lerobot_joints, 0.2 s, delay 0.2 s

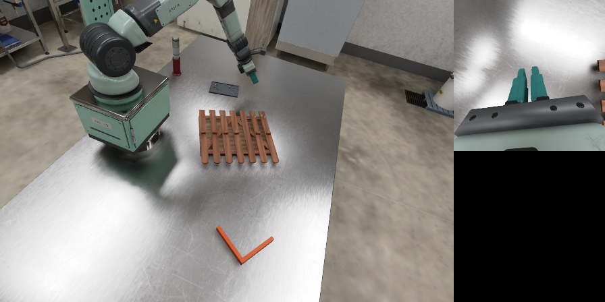R joints -64 60 0 87 -77 17 -77, 337 524 87, 45 29 -84, 55 -84 0, 12. Camera 527 -560 773, -16 64 -75, 92 37 12
{"j1.pos": -63.9, "j2.pos": 60.4, "j3.pos": 0.3, "j4.pos": 86.9, "j5.pos": -76.6, "j6.pos": 17.0, "j7.pos": -77.4, "grip.pos": 13}

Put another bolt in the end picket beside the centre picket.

{"j1.pos": -49.1, "j2.pos": 60.7, "j3.pos": 21.5, "j4.pos": 87.7, "j5.pos": -65.4, "j6.pos": 24.0, "j7.pos": -112.5, "grip.pos": 13}
